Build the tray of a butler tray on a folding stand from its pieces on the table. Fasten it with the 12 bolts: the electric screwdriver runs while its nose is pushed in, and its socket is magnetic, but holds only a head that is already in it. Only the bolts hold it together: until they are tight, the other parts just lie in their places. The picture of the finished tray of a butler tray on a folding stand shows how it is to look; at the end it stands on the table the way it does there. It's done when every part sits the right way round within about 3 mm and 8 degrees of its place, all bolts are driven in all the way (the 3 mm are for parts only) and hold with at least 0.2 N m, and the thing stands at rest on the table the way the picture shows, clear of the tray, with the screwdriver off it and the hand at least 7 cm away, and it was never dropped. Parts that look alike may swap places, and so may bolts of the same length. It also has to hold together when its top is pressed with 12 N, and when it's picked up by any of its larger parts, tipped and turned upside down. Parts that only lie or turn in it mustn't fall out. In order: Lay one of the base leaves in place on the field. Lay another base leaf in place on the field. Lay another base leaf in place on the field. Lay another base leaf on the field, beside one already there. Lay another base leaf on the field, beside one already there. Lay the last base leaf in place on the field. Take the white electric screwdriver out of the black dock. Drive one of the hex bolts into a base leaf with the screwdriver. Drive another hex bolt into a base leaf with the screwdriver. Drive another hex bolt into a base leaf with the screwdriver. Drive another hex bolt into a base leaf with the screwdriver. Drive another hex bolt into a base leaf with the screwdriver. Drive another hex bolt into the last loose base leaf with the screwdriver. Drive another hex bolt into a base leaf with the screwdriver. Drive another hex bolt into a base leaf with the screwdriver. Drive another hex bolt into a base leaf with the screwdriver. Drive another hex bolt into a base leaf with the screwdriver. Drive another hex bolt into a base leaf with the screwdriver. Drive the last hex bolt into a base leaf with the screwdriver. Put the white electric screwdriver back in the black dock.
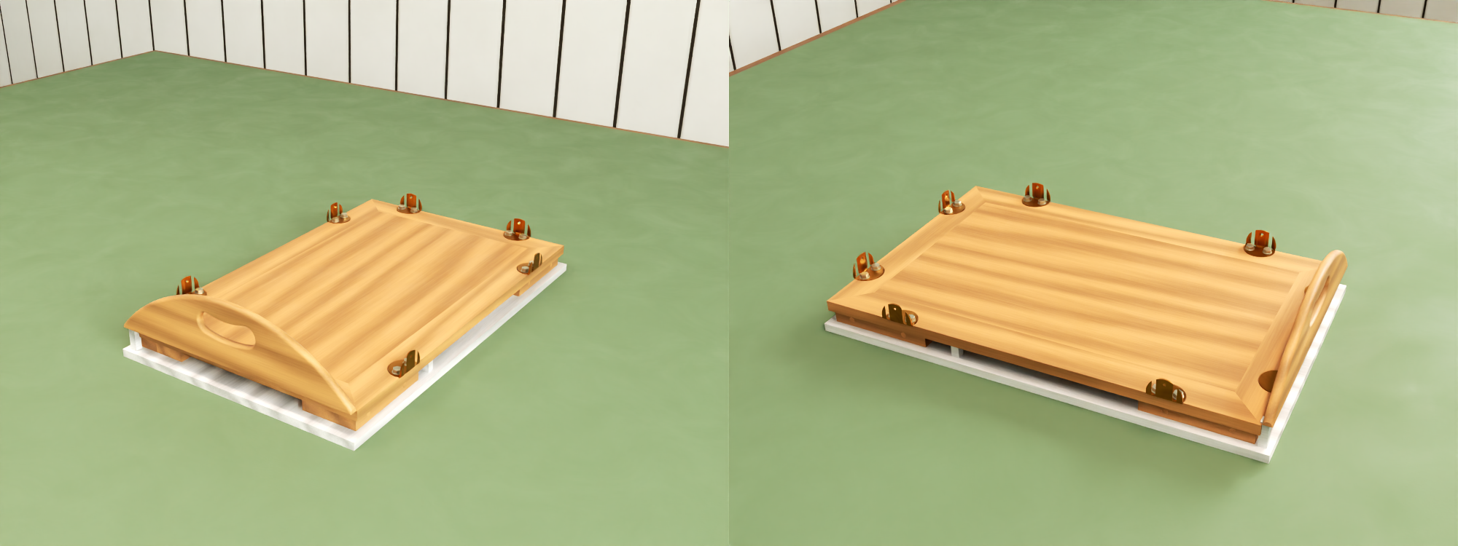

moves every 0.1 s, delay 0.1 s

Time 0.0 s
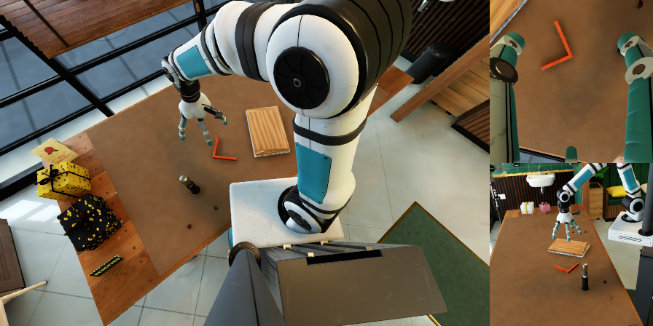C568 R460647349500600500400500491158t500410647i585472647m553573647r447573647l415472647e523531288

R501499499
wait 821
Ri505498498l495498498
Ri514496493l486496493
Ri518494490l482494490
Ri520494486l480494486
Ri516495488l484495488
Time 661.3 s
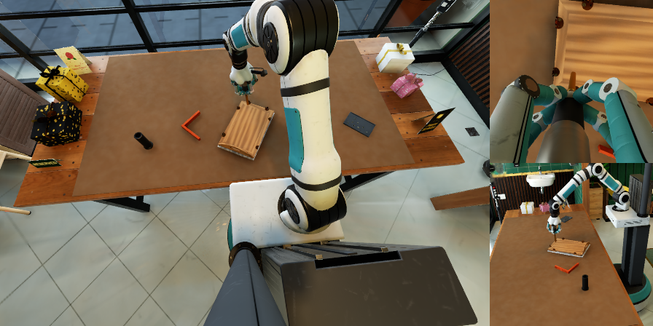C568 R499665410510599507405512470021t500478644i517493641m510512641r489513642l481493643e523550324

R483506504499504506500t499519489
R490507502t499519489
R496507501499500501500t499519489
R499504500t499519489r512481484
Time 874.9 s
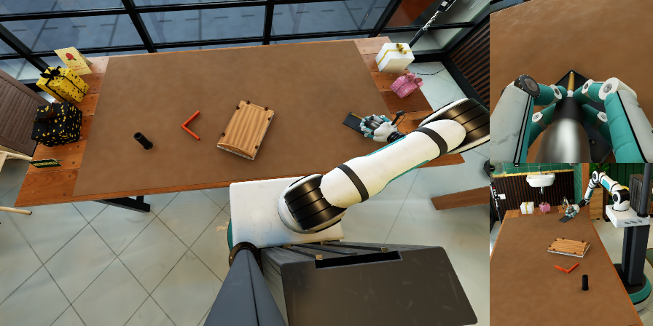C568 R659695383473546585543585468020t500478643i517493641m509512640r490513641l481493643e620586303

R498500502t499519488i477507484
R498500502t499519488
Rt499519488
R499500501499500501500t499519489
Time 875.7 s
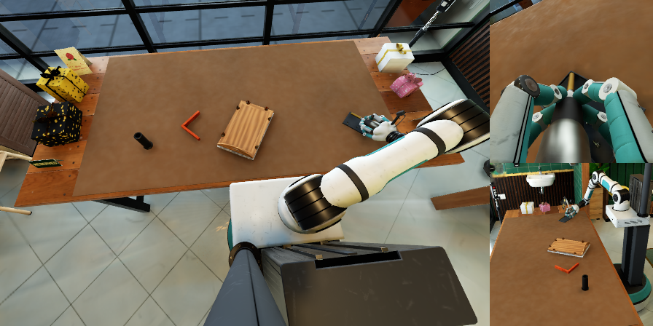C568 R659695385473545585525589462020t500478643i517493641m509512640r490513641l481493642e620587304

R498500500493513521500t499519488
R498499500493512519500t499519488r510483487
R499499500495507512500t499519488
R499499500t499519489
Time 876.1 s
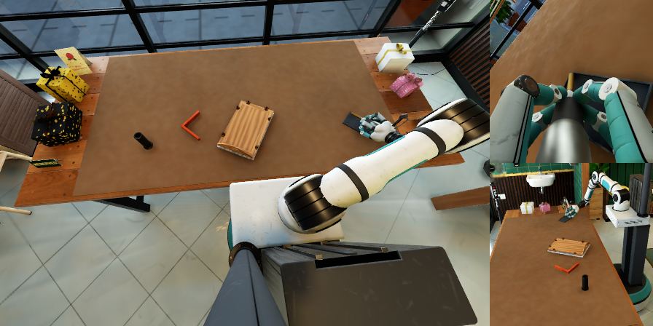C568 R659695385475544586491588453020t500478643i517493641m509512640r489513641l481493642e620587304

R499498500t499519489
R499497501t499519488
R499497501t499519488i477506484
R499496500t499519489r511483487
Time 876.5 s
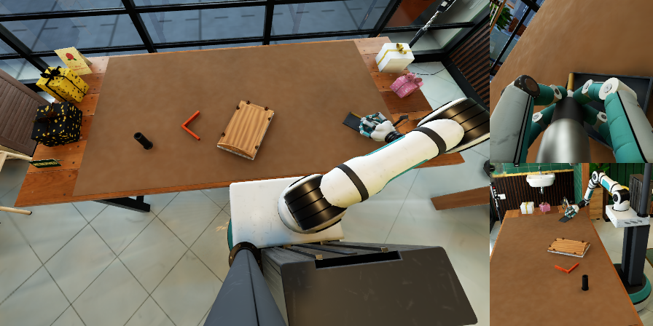C568 R659695385475544586489587452020t500478643i517494641m509512640r489513641l481493642e619586304

R500496498t499519489
R501496495t499519489
R501496492t499519489
R502496491t499519489
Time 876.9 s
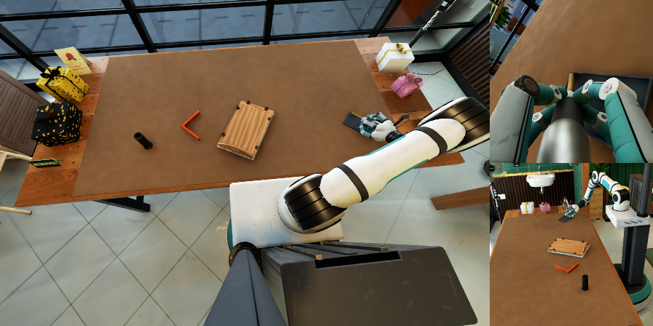C568 R659694383475545586489587452020t500478643i517494641m509512640r490513641l481493642e619585303

R503496491t499519488
R502496493t499519488
R500497496t499519488
Rt499519488
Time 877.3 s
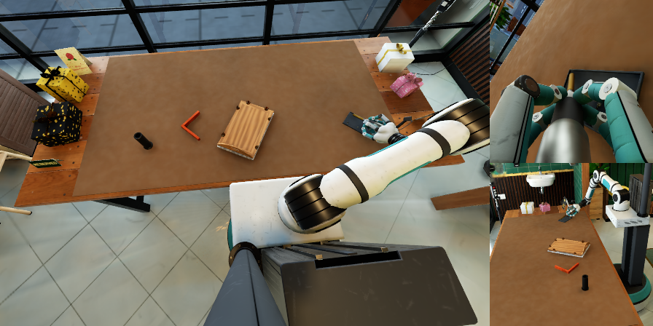C568 R660693381475545586489587452020t500478643i517494641m509512640r490513641l481493642e620584301

Rt499519489
Rt499519489
Rt499519489
Rt499519488
Rt499519488
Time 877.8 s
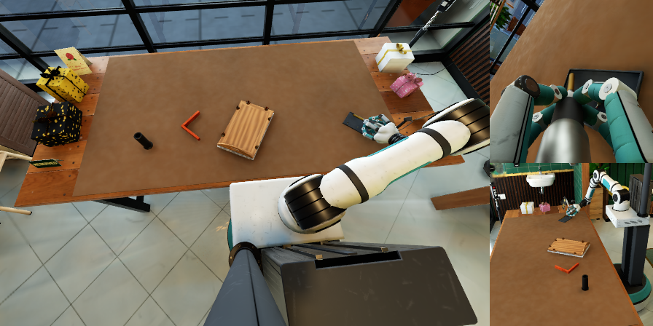C568 R660694381475545586489587452020t500478643i517494641m509512640r490513641l481493642e620584301

Rt499519488
Rt499519488
Rt499519488
Rt499519489
Rt499519489
Rt499519488
Rt499519488
Rt499519488
Rt499519488
Rt499519488l526505482
Rt499519489
Rt499519489
Rt499519488
Rt499519488
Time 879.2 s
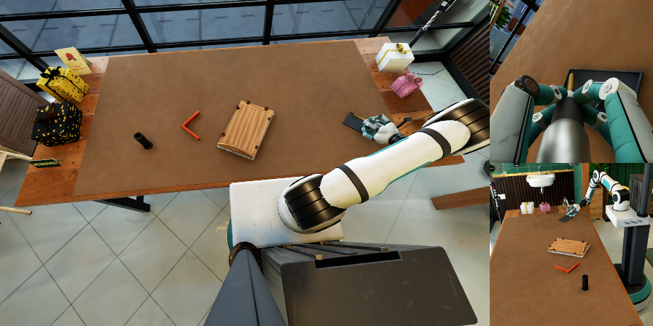C568 R660694381475545586489587452020t500479643i517494641m509512640r490513641l481493642e620584301

Rt499519488
Rt499519488
Rt499519489
Rt499519489
Rt499519488
Rt499519488
Rt499519488
Rt499519488
Rt499519488
Rt499519488
Rt499519488
Rt499519489
Rt499519489
Rt499519488
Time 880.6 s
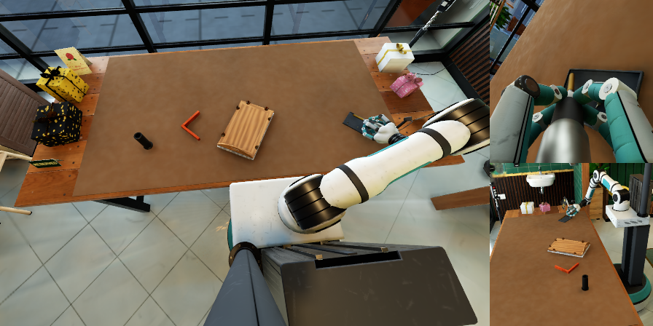C568 R660694381475545586489587452020t500479643i517494641m509512640r490513641l481493642e620584301

Rt499519488
Rt499519488
Rt499519488
Rt499519488
Rt499519488
Rt499519488
Rt499519488
Rt499519488
Rt499519488
R499491499500501499500t499519488
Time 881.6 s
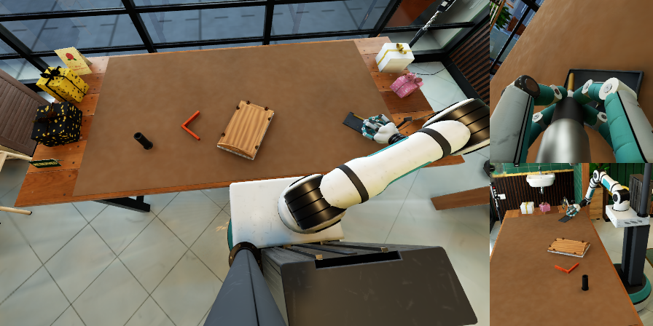C568 R660694381475545586489587452020t500479643i517494641m509512640r490513641l481493642e620584301

R499481498500500498500t499519488
R490470499499496497500t499519488
R478463502496492496500t499519488
R467465505492488494500t499519488
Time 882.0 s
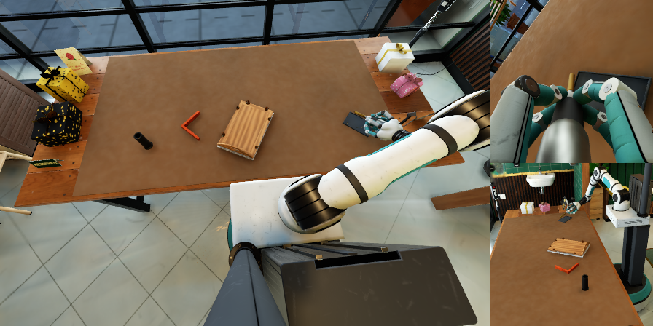C568 R655683381472548583496586449020t500479643i517494641m509512640r490513641l481493642e615573301

R461473505490484493500t499519488
R456480507489482493500t499519488
R453483508489482493500t499519488
R451485509489481491500t499519488
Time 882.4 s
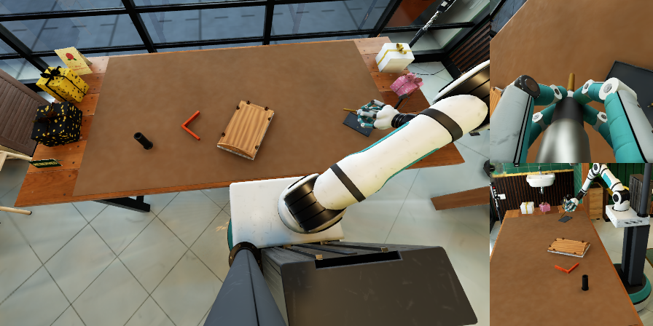C568 R637674384460563566519576438020t500479643i517494641m509512640r490513641l481493642e603560304

R450486511490480490500t499519488
R450488512491480490500t499519488
R450490512491479490500t499519488
R449490511492479489500t499519488
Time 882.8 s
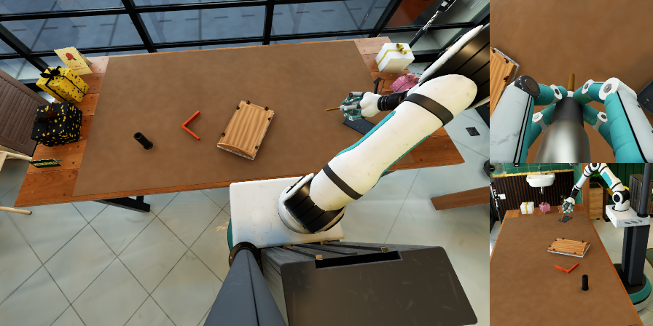C568 R615670389454578542549562438020t500479643i517494641m509512640r490513641l481493642e590552310

R446491510493479488500t499519488m489482485
R445491509494479488500t499519488
R446491509495479489500t499519488
R446491506496479489500t499519488
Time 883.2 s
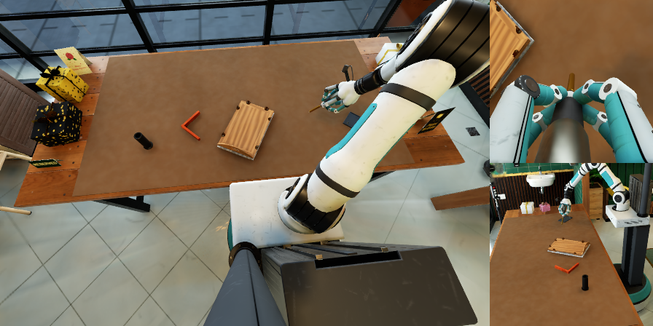C568 R592667392459589520576545453020t500479643i517494641m510512640r490513641l481493642e575546314

R445492504497479488500t499519488
R445494502498479489500t499519488
R446497501499479489500t499519488
R447498500499479489500t499519488
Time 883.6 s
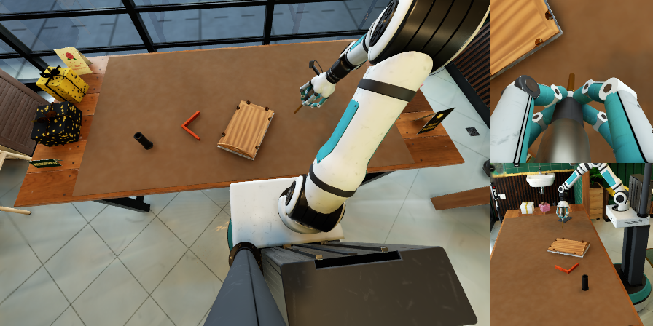C568 R569666394472596506594529480020t500479643i517494641m510512640r490513641l481493642e561541315

R447498501500478489500t499519488
R448499501500479490500t499519488
R450500499501479490500t499519488
R458501499501482492500t499519488
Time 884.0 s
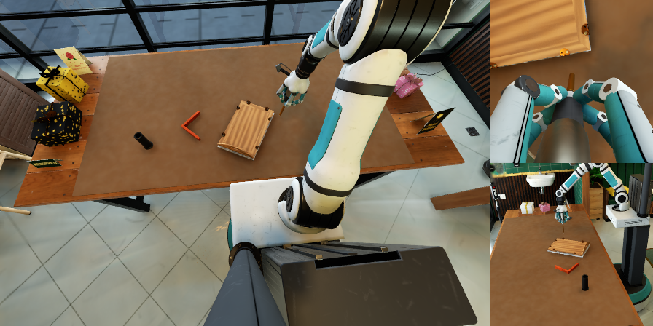C568 R546666394488599499599512511020t500479643i517494641m510512640r490513641l481493642e548540315

R467502499500487494500t499519488
R479505500500492497500t499519488
R491508501499496499500t499519488
R498507501t499519488
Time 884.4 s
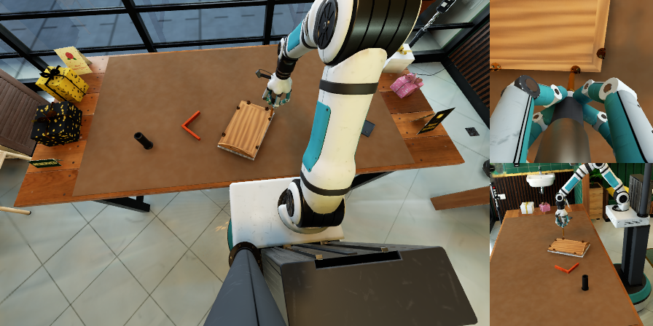C568 R536670394495600497597506525020t500479643i517494641m510512640r490513641l481493642e543541317

R501502500t499519488
Rt499519488
Rt499519488
Rt499519488
